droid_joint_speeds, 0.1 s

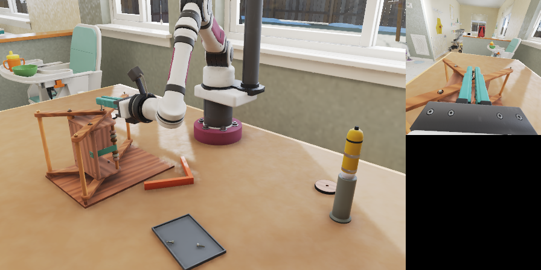R joints -28 52 91 -111 124 -77, 417 -30 983, 9 -99 -9, -100 -9 0, 6. Camera 865 758 1261, -66 -64 -40, -69 72 0

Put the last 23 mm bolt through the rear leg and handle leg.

[0.00, 0.01, 0.02, 0.02, -0.02, 0.04, 1.00]
